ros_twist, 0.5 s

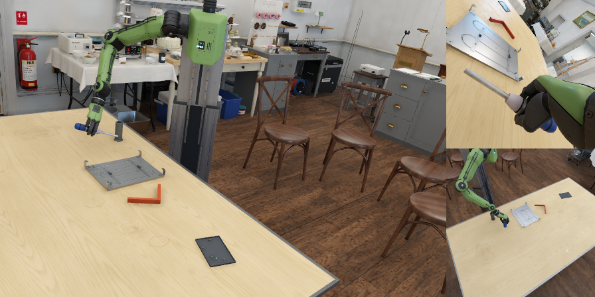R 282 -497 857, 8 -30 -95, 98 20 2, 6, tips 14 37 122, 24 58 124, 6 57 124, -10 43 56. Base. Camera 2087 -37 1657, -91 10 -40, 4 99 15

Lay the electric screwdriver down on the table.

twist: {linear: {x: -0.053, y: -0.042, z: -0.035}, angular: {x: 0.23, y: 0.04, z: -0.64}}
gripper: {position: 0.000}
thumb: {thumb_x: 0.000, thumb_y: 0.000, thumb_z: 0.000}
index: {index_x: 0.000, index_y: 0.000, index_z: 0.000}
middle: {middle_x: 0.000, middle_y: 0.000, middle_z: 0.000}
ring: {ring_x: 0.000, ring_y: 0.000, ring_z: 0.000}
cmd_vel: {linear: {x: 0.000, y: 0.000}, angular: {z: 0.000}}
